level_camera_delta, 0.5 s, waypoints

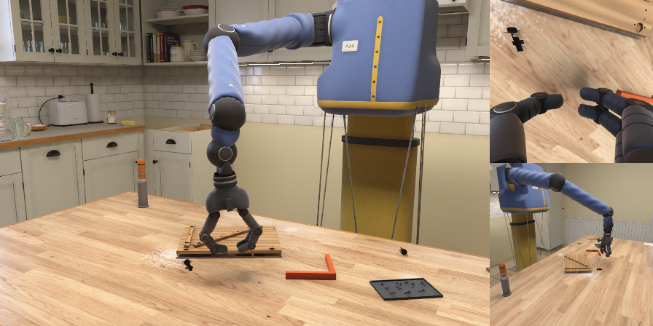R -32 445 1092, 10 99 -3, 98 -9 16, 24, tips 0 -24 159, 15 23 161, -15 22 160. Base. Camera 523, 0 19 98, 100 0 0

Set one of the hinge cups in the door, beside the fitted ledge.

R382537552504515511501t500500500i500500500m500500500 B500500500
